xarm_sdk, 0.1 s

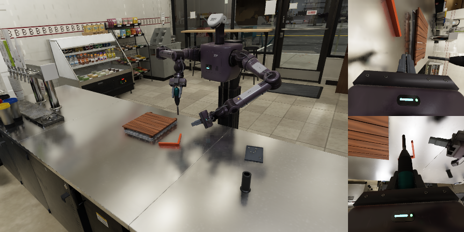R 544 19 257, 49 29 -82, -50 87 0, 36. L 517 144 77, 44 -77 -46, 5 -49 87, 2. Base. Camera 1479 1051 751, -60 -68 -42, -73 68 -6
right.set_servo_cartesian([544.3, 18.8, 257.4, 179.7, 34.6, -150.1])
right.set_gripper_position(281)
left.set_servo_cartesian([516.8, 144.4, 77.1, 117.9, -10.1, 24.5])
left.set_gripper_position(12)
base.move(0.0, 0.0, 0.0)

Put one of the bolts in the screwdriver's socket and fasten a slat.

right.set_servo_cartesian([544.0, 18.8, 258.6, 179.8, 34.6, -150.0])
right.set_gripper_position(204)
left.set_servo_cartesian([517.5, 113.3, 80.5, 115.9, -28.8, 17.1])
left.set_gripper_position(0)
base.move(0.0, 0.1, 0.0)
